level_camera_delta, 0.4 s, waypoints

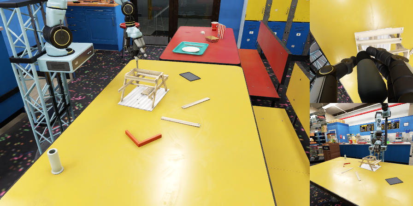R -133 484 1500, 10 99 -4, 83 -11 -54, 24, tips 0 -20 175, 30 20 177, 0 27 178, -30 107 171. Base. Camera 729, 0 49 87, 100 1 0

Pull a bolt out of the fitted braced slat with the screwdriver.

R500502500501499499486t500522491i500478491m500477491r500500499
